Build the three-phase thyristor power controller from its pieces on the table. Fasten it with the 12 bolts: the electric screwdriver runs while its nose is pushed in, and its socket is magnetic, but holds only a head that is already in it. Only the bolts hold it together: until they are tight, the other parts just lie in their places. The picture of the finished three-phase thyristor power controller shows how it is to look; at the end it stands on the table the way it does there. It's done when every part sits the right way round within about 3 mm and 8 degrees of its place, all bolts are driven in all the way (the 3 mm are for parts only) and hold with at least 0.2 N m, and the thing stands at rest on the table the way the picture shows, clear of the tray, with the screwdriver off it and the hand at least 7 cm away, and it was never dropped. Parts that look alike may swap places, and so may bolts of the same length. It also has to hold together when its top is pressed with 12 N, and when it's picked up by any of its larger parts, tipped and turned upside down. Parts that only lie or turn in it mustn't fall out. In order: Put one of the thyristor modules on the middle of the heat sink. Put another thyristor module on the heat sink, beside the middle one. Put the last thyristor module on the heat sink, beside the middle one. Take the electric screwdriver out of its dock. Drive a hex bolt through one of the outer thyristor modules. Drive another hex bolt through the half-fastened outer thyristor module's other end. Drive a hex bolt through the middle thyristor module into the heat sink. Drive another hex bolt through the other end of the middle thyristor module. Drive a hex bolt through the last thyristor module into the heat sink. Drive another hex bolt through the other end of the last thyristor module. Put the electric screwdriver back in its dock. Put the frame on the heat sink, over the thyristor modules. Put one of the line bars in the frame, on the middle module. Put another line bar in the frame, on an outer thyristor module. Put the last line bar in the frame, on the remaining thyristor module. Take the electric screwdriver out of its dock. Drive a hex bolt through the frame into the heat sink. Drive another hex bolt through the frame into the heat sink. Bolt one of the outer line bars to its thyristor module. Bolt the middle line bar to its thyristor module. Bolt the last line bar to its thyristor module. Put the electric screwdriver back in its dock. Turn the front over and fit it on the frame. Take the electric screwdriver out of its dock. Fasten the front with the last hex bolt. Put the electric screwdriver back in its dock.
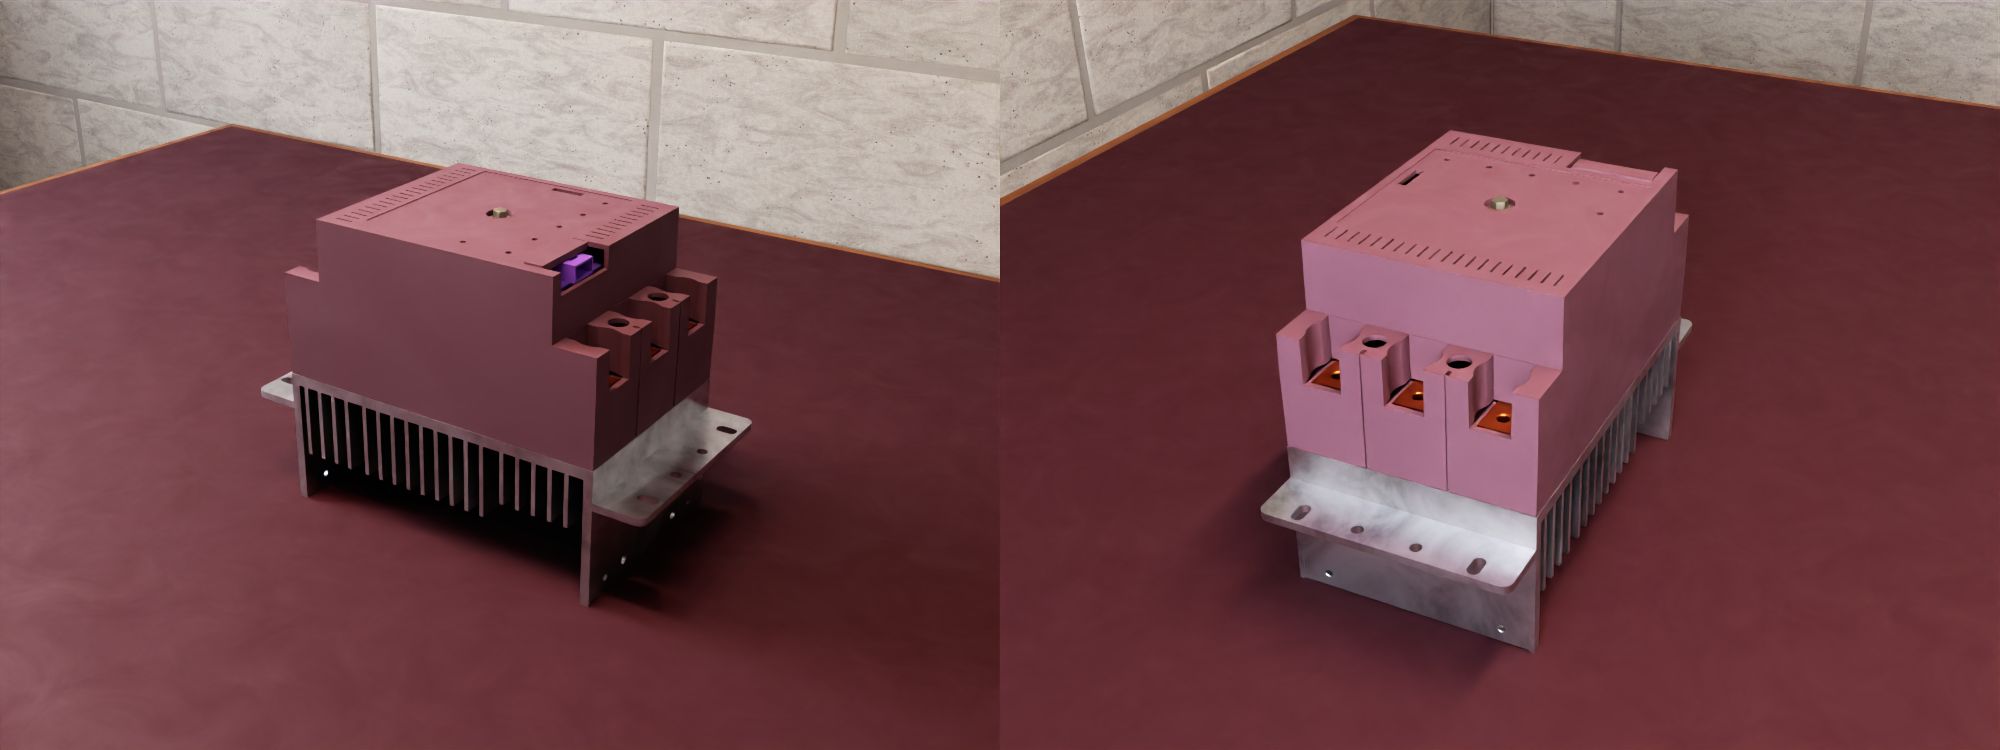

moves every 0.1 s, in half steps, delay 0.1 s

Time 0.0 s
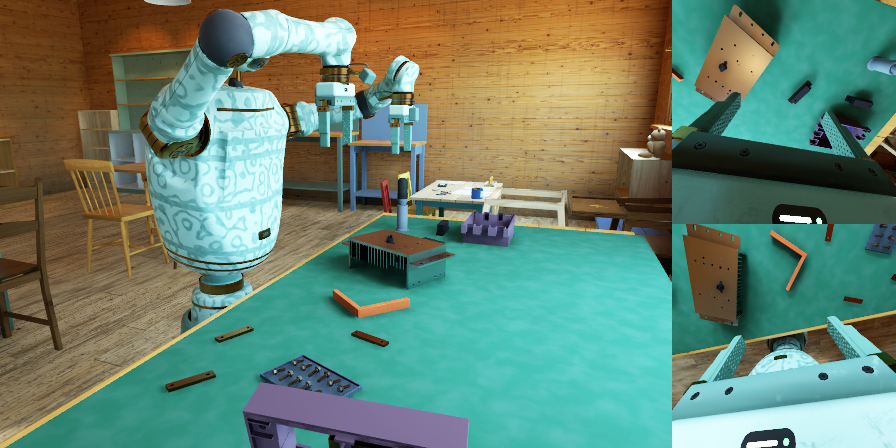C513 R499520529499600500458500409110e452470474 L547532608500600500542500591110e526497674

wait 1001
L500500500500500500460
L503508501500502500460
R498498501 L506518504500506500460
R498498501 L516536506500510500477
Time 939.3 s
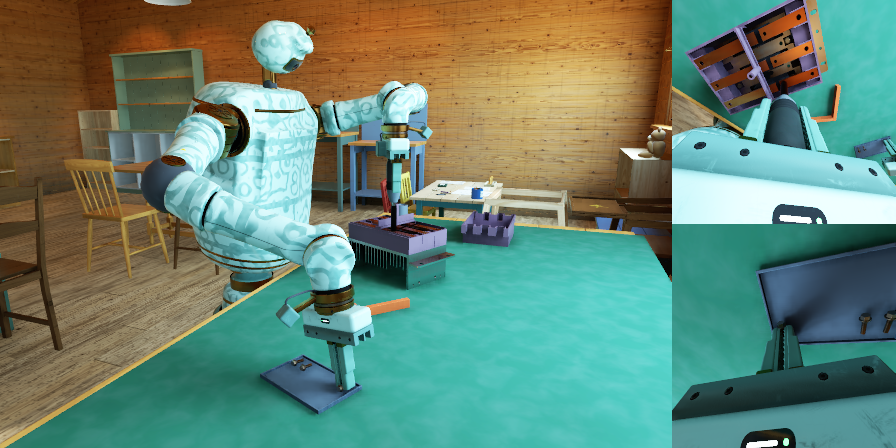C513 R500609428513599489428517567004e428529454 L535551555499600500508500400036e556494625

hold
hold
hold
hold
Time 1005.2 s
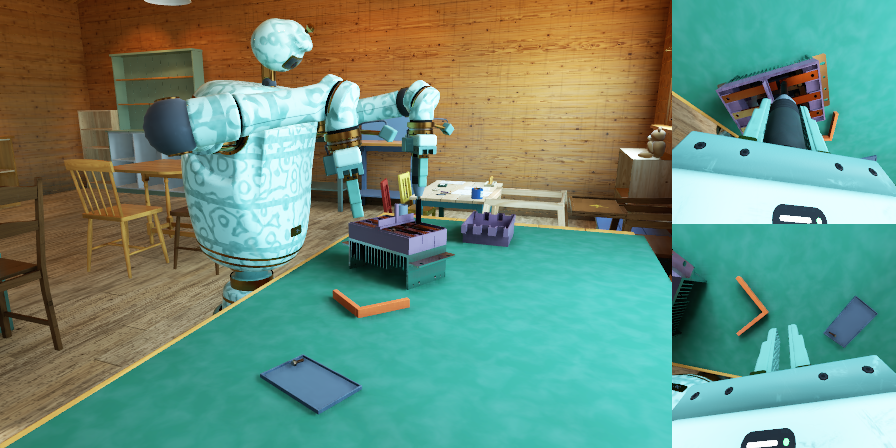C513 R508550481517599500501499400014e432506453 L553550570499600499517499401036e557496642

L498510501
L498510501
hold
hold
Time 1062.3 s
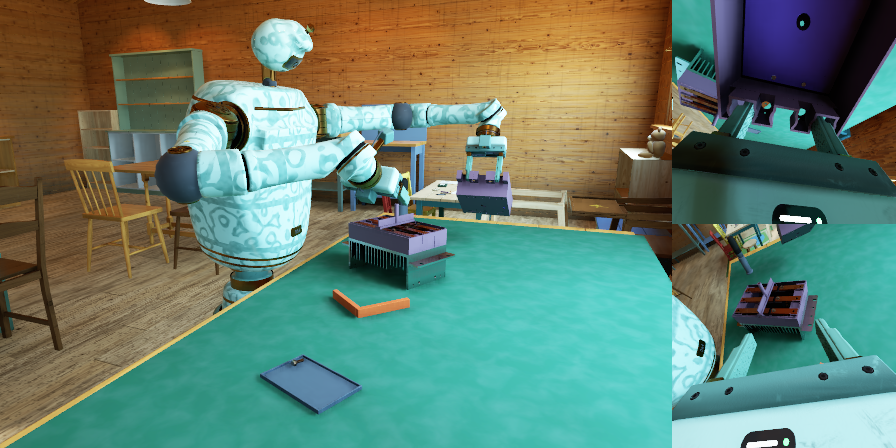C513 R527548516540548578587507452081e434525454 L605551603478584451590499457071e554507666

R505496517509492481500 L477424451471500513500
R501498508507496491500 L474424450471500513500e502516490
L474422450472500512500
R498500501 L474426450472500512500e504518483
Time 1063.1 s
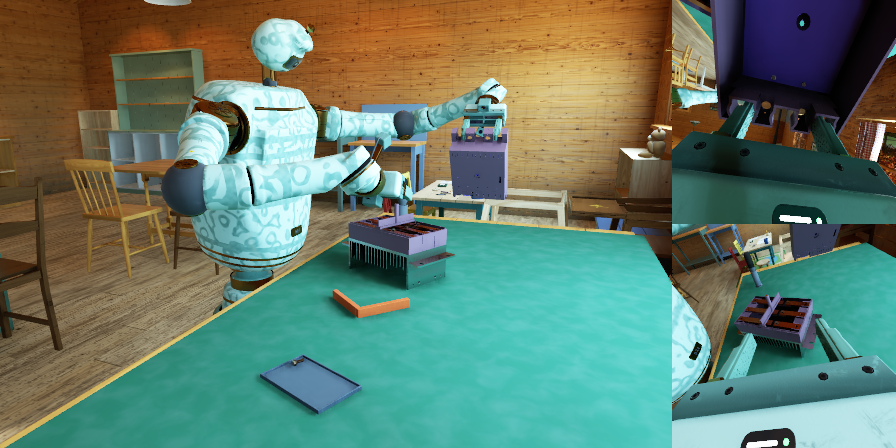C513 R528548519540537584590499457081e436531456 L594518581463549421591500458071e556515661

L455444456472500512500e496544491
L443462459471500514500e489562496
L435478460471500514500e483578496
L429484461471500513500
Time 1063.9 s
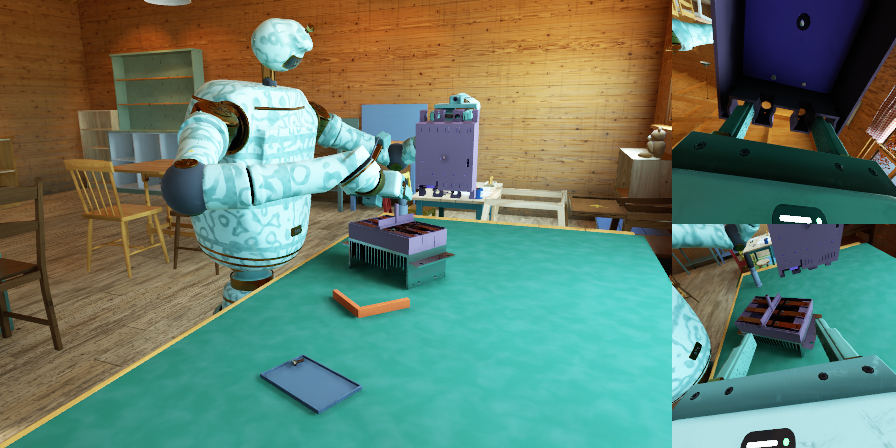C513 R528547519540537584590499457081e436531456 L567505563458504409591499458071e550540658

L423492463471500513500
L426496464471500514500
L430500465473502514500
L442506471475502513500
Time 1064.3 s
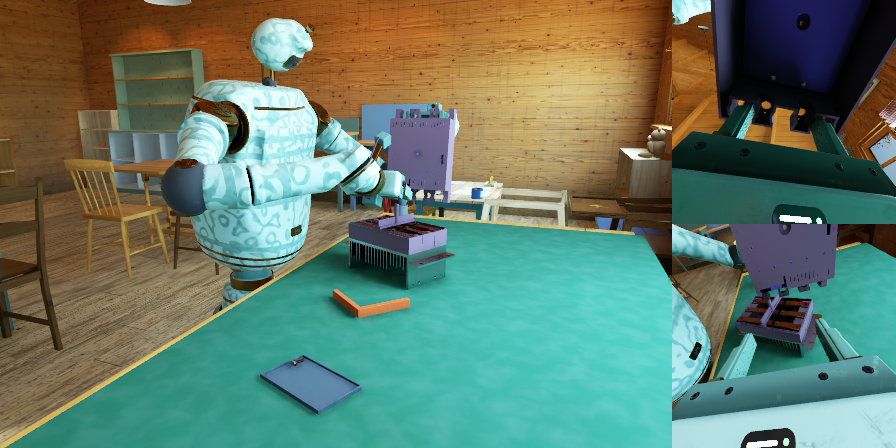C513 R528547519540537584590499457081e436531456 L551504555459480411591499459071e542555654

L456512480478502509500
L475516491483502507500
L488516498489500505500
L494510502493500503500
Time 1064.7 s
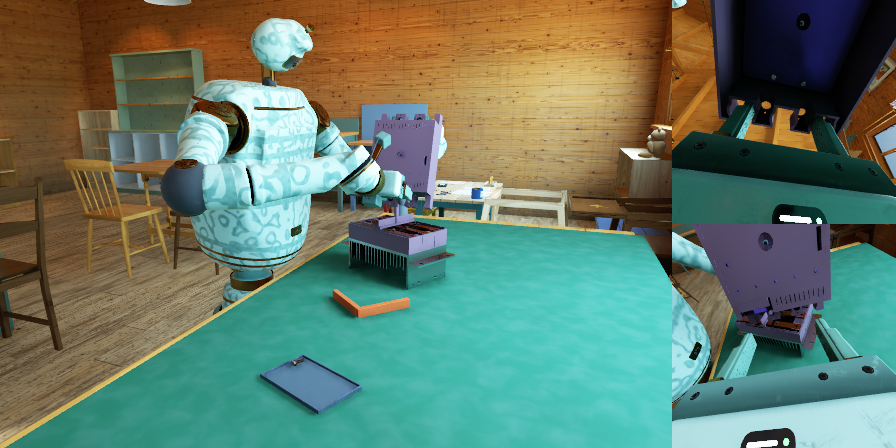C513 R528547519540537584590499457081e436531456 L543508551461465415591500458071e533567648

L496502502
hold
L498498501498500501500
hold
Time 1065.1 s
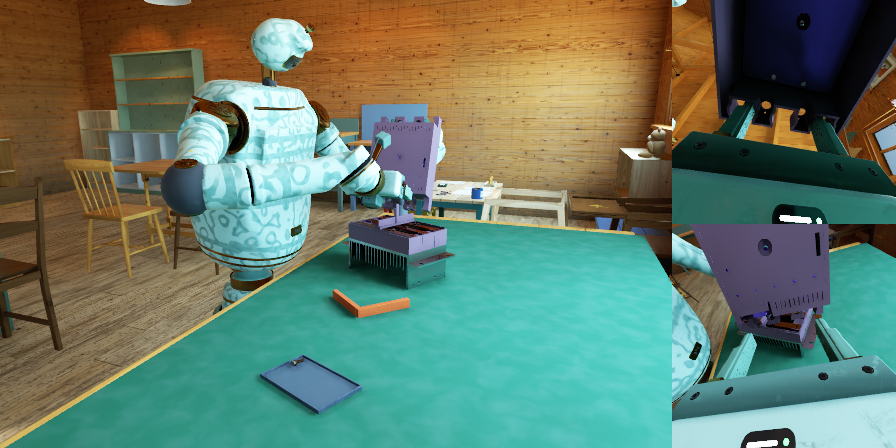C513 R528547519540537584590499457081e436531456 L543509551461463416591500458071e530570647

L498496501
hold
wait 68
R501500502
R503502507
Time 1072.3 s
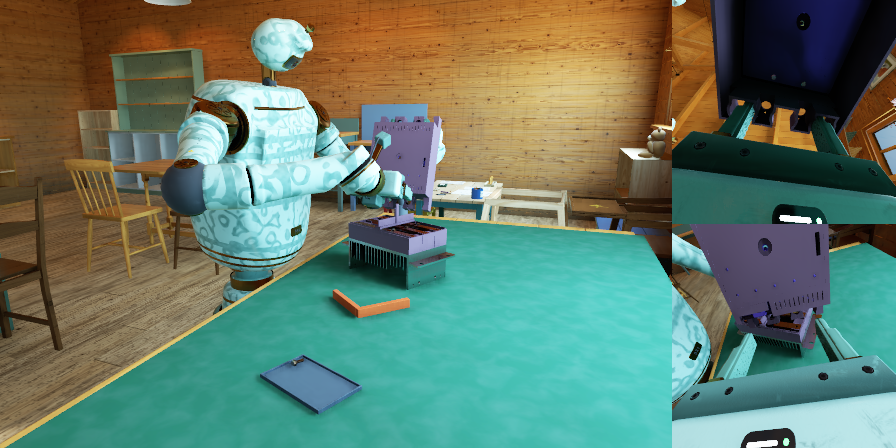C513 R528547519540537584590499457081e436531456 L543509551461463416591500458071e530570647

R507504517
R512510528
R517516539
R519520544498498501500 L500498500
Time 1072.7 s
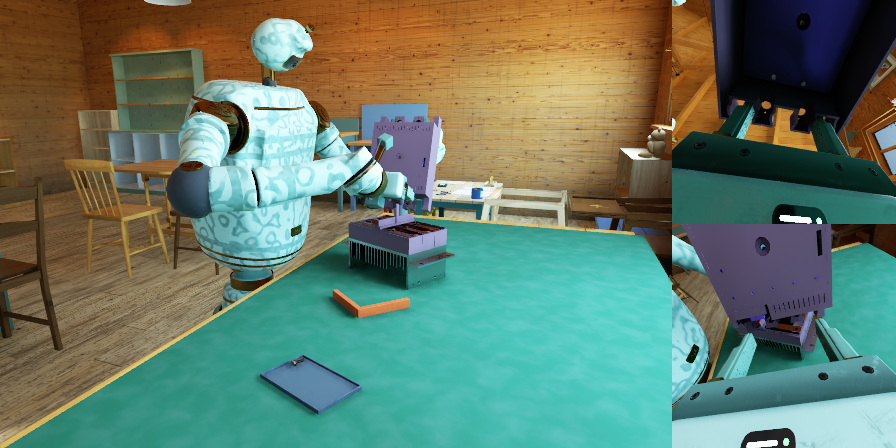C513 R530549523540537584590499457081e438532456 L543509551461463416591500458071e530570647

R519520544
R515518541e527508508
R511514537
R510510528 L498496501498500501500
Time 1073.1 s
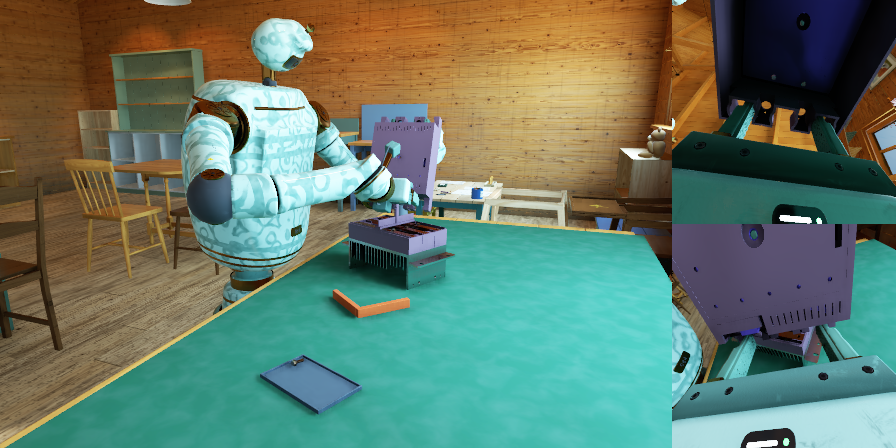C513 R534553532539538584591499458081e446535459 L543509551461463416591500458071e530570647

R508510525
R508508523 L498498501
R506506519
R505504511
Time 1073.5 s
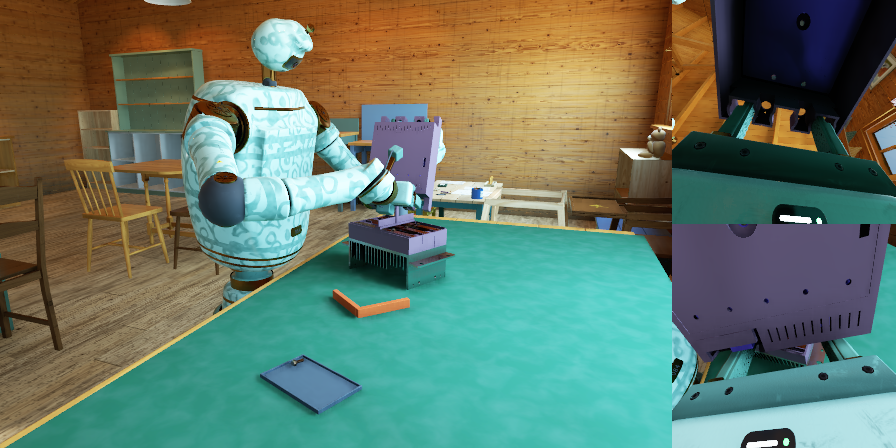C513 R537556538539538584591499458081e450537461 L543509551461463416591500458071e530570647

R502502506
R499500503
hold
hold
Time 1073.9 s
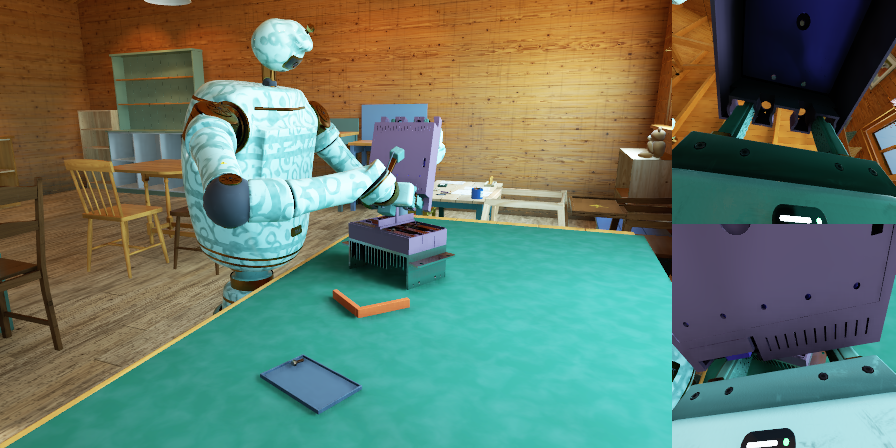C513 R538557540539538584591499458081e451538461 L543509551461462416591500458071e530570647

R498498501500500500460
R498498501500500500460
R500500500500500500460
R498500501500500500490
R498500501500500500490
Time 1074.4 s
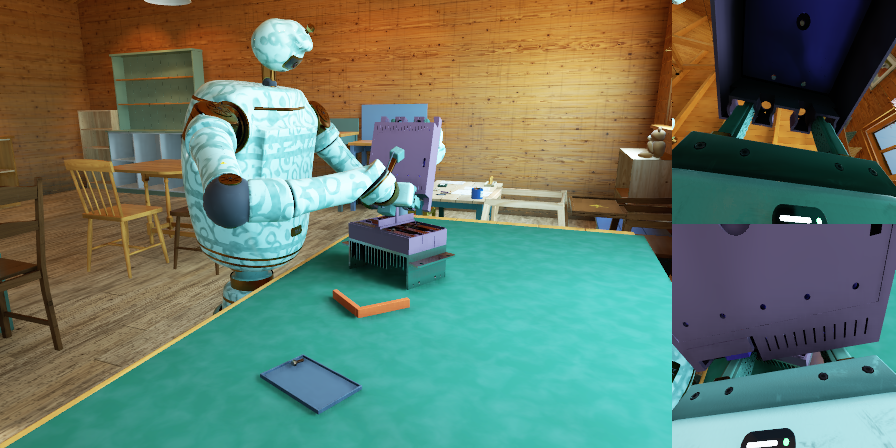C513 R538557539539538584591499458071e451538461 L543509551461463416591500458071e530570647

R498498501500500500490
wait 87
L498498501500500500514
hold
hold
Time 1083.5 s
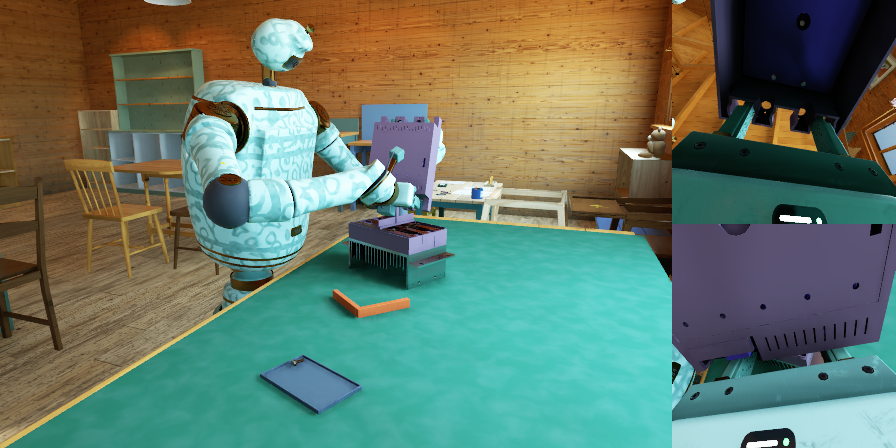C513 R537557540539538584591500458071e451538461 L543509551461463416591500458084e530570647

hold
hold
L500502504
L503504512
L508508523
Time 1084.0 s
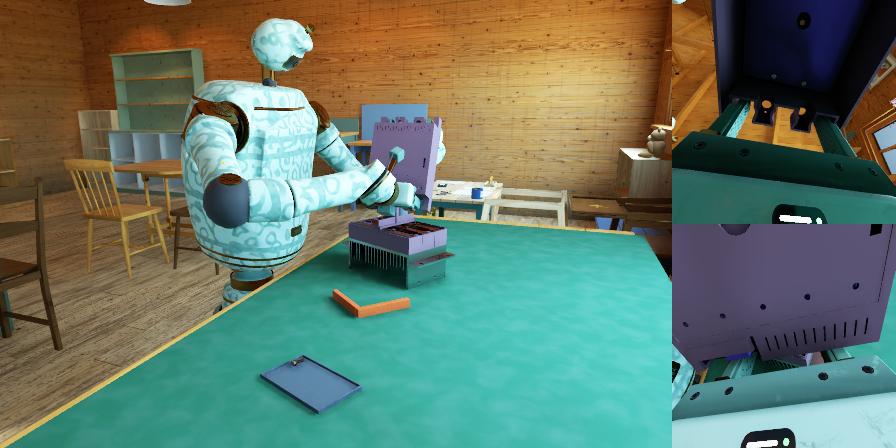C513 R537557540539538584591499458071e451538461 L543509552461462416591500458085e530570647

L514514533
L518518542502500499500
L521522550506500499500
R501498502497500497500 L523524553516500502500
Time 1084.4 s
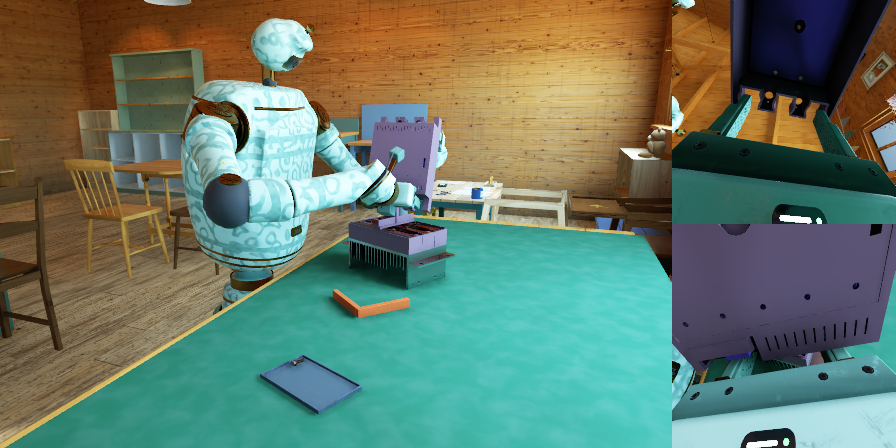C513 R537557539539538584591499458071e451538461 L547513560461464415591500458085e529570652

R503500503492498497500 L521528554527500502500
R505500507485494496500 L523530553538500503500
R510500509475492493500 L525530554548498506500
R514500512467488490500 L526532556554496503500
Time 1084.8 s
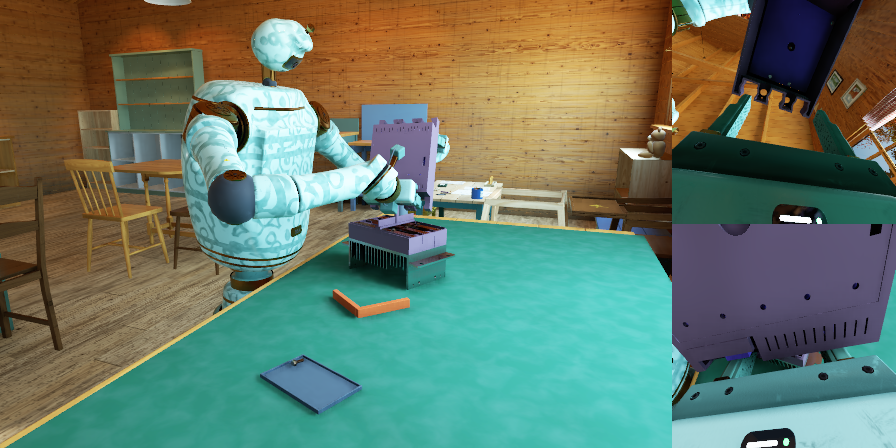C513 R539557540538545581592493461071e453536461 L553519571463484409591512460085e531563668

R514500513463486490500 L524534557554494503500
R514500513461484491500 L524534557554490505500
R514498512461482491500 L524534557554488505500
R515498511462480492500 L525532559552486504500
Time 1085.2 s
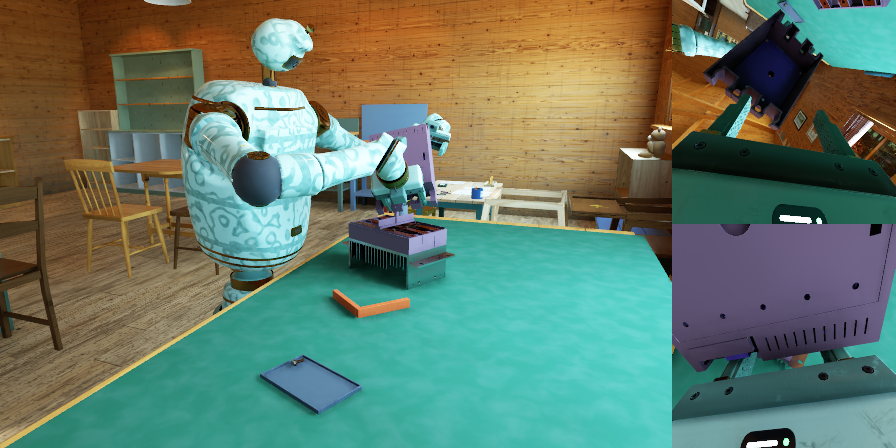C513 R542558543533565569595477477071e464529463 L559527584468522408592530475085e534545685

R515500511463478494500e555454527 L525532563552484504500
R514500512463476496500 L526534565553482501500
R514498512464476498500 L528532564552480499500
R514496512464476498500 L528530564550478500500
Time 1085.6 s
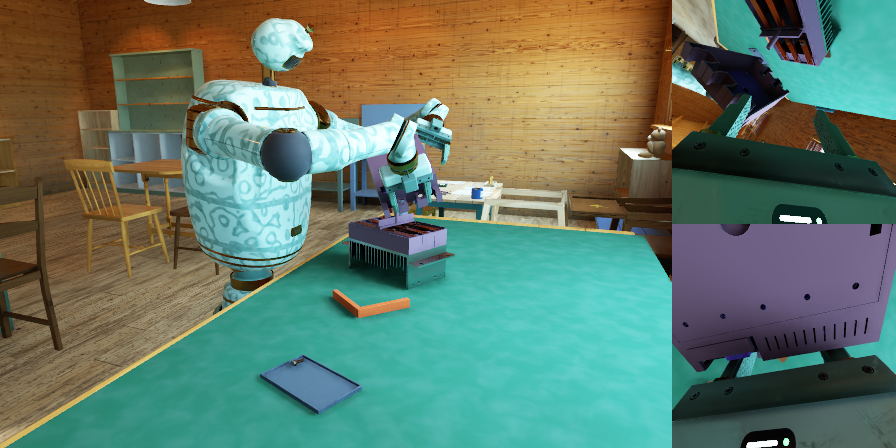C513 R546559545524582551595470503071e476519469 L565535598479556420593536501085e533529694

R514496512467474499500 L528530566550476500500
R511496511468474501500 L528530566549474498500
R514496512467472503500 L527530567549472497500
R514496512467472505500 L525530568548472495500
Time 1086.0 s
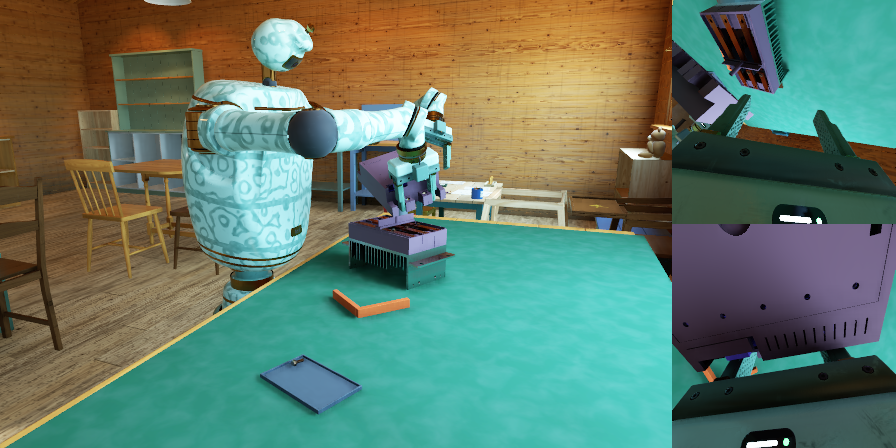C513 R549559548516594531592475530071e487510479 L572542612493582444590530532085e533521697

R513496510468472507500 L527528567547472493500
R510496509471472508500 L526524561542474491500
R510500509473474509500 L521520554535476491500
R508506508480480509500 L515514541527482493500
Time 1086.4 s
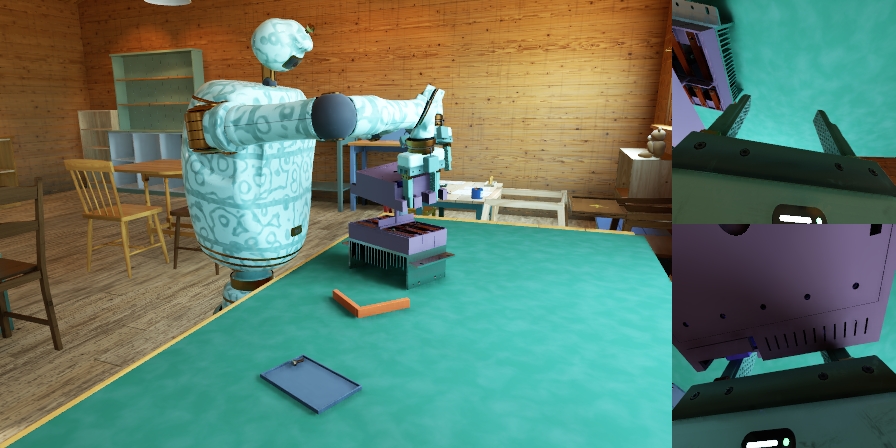C513 R552558550506599509583490555071e497503492 L578548627507596473582510557085e534518697

R505512507485486506500 L509506527517488495500
R503522503493492503500 L503502512509494496500
R500530500
R497530499 L500500500
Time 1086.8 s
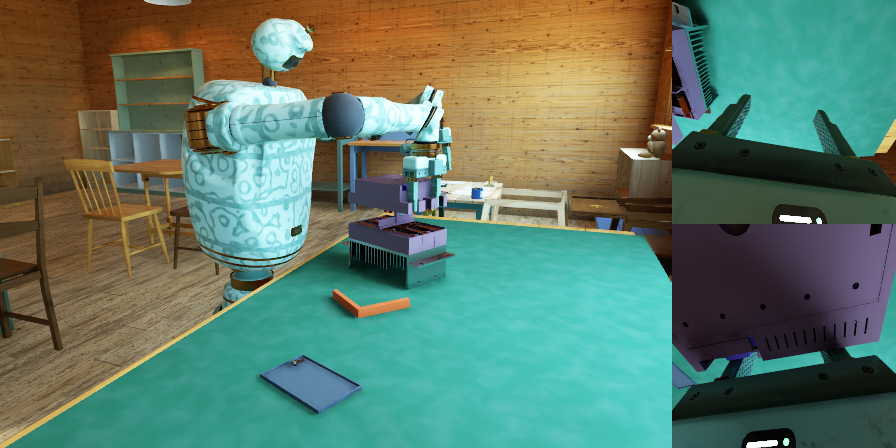C513 R554563551502600498578500563071e501503501 L580549632512598485577500564085e534517697

R498528501
R501520502
R500512500
R498504501
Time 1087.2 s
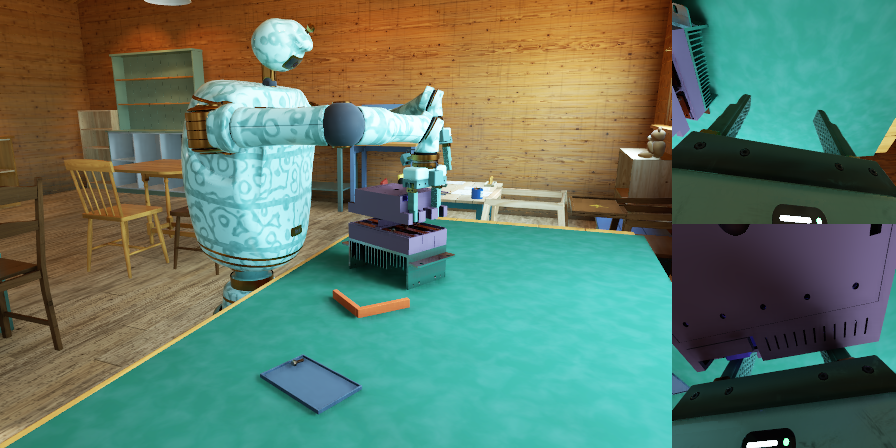C513 R554569551502600499578499563071e501508501 L580549632512598485577500564085e534517697

R498500501 L497498499
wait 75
R497498499
R499504498501498502500
R498510496
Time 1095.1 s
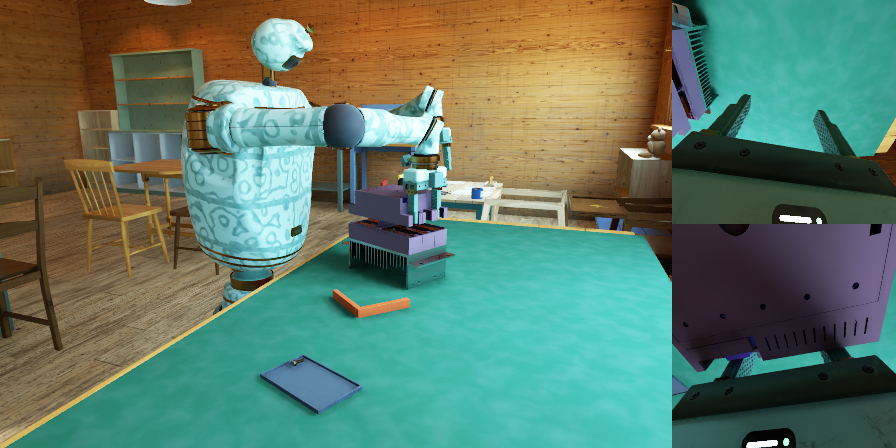C513 R554569550502600499578499563071e501508501 L580549632512598485577500564085e534517697

R499518498
R499522498
R497516499
R498510501
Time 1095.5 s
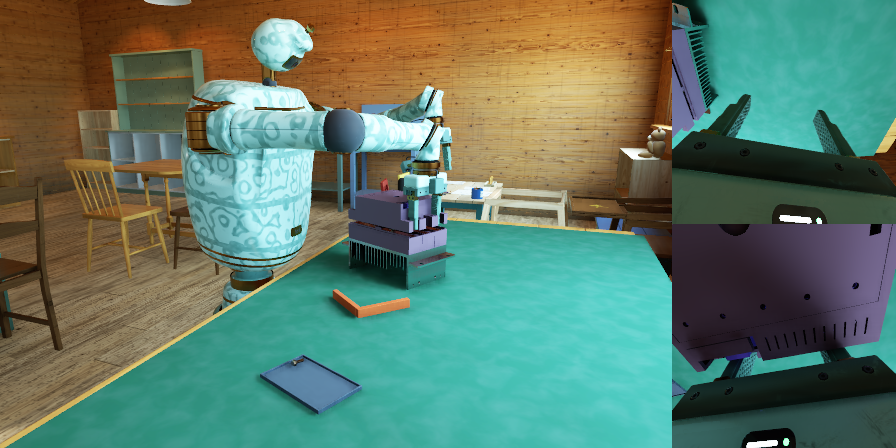C513 R554574550501600499577500563071e501511501 L580549632512598485577500564085e534517697

R500508500
R500504500
R498500501
R498498501
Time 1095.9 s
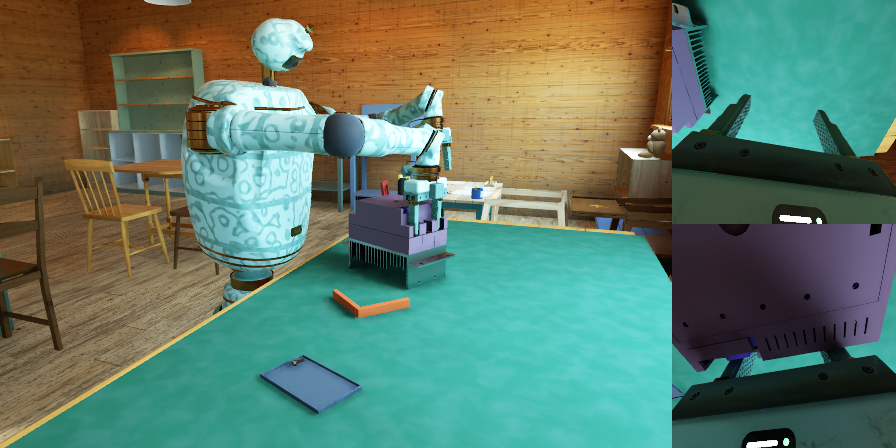C513 R554576550501600499577500563071e501513501 L580549632512598485577500564085e534517697

R499498503
hold
R497498503
R494498502
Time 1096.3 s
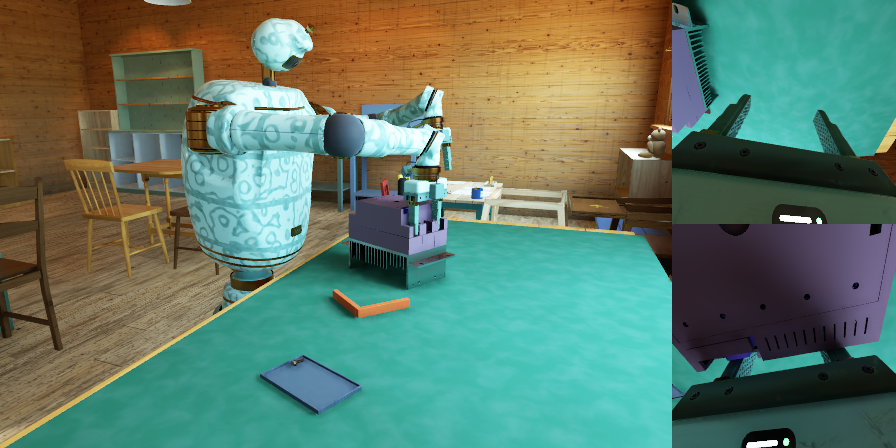C513 R554576550501600499577500563071e501513502 L580549632512598485577500564085e534517697

hold
R497498499
R497500499
R498502501
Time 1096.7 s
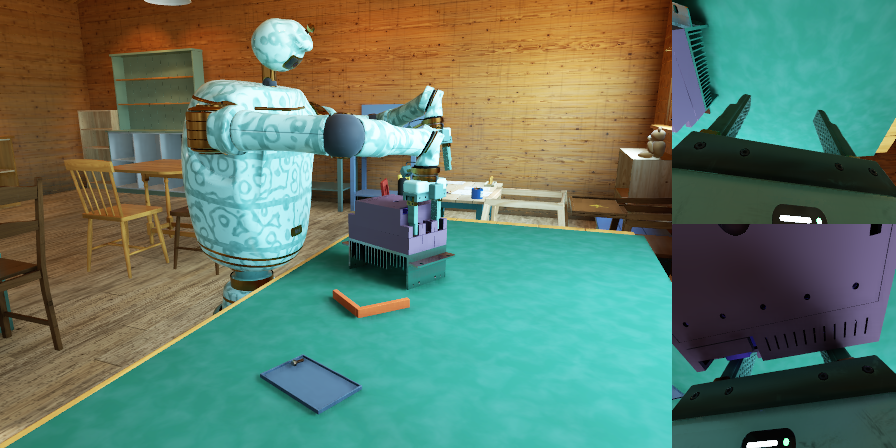C513 R554576550501600499577500563071e501513501 L580549632512598485577500564085e534517697

R498502501501500502500
R498502501
hold
hold
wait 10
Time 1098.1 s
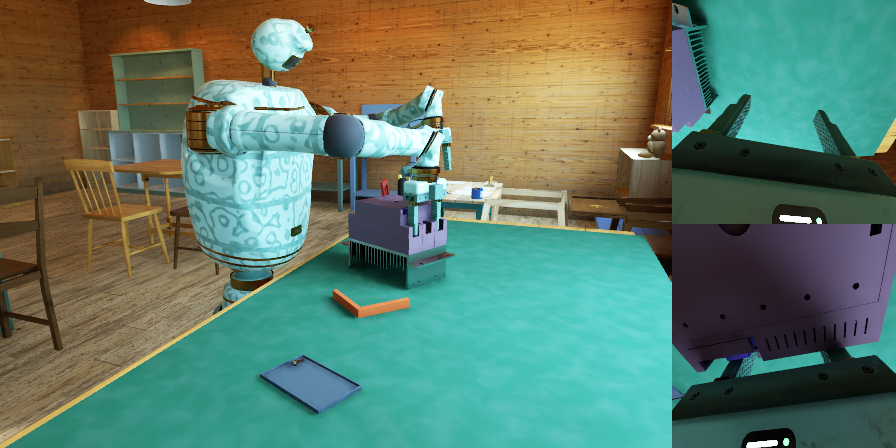C513 R554577550501600499577500563071e501513501 L580549632512598485577500564085e534517697

hold
hold
hold
hold
hold
hold
R498502501503500501500
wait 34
R498502501503500501514
R498502501503500501509
hold
hold
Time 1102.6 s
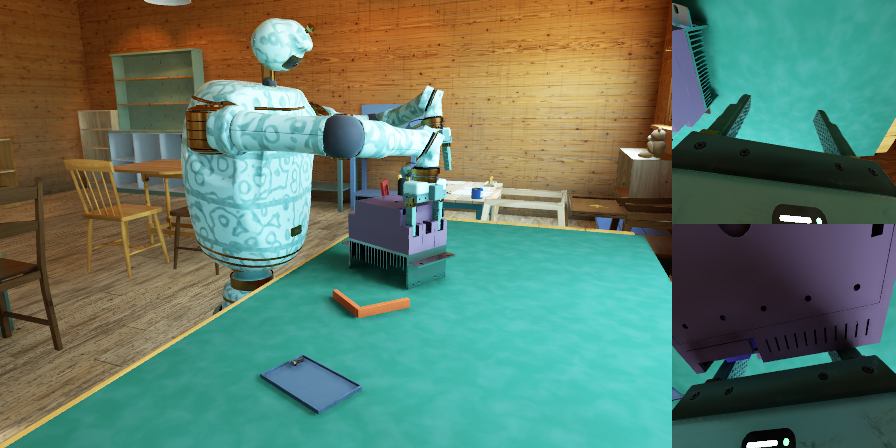C513 R554577550501600500577500563083e501513501 L580549632512598485577500564085e534517697

R498496501
R499490498
R499478498
R499466498
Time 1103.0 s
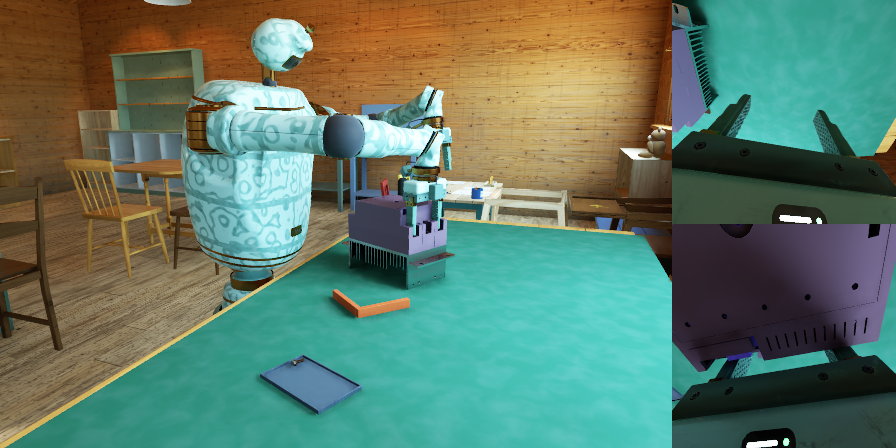C513 R554576550501600500577500563080e501513501 L580549632512598485577500564085e534517697

R501456497
R499450498
R500448500
R500452500
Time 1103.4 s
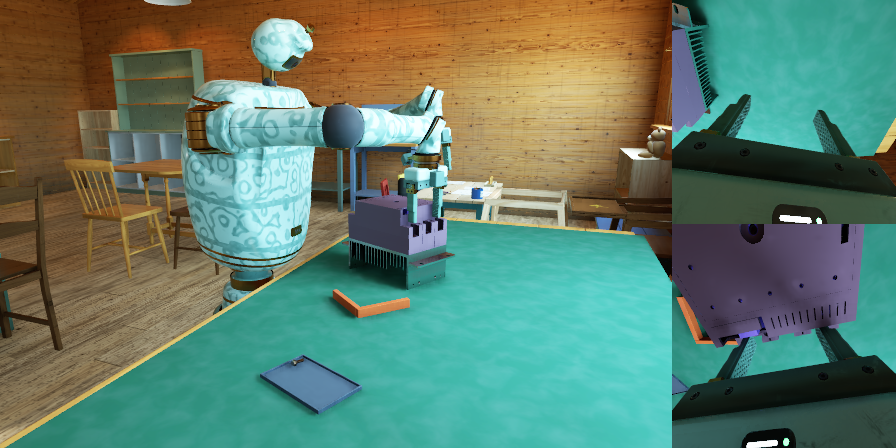C513 R554567550501600500577499563080e501507500 L580549632512598485577500564085e534517697

R499464503
R499476503
R498486501
hold
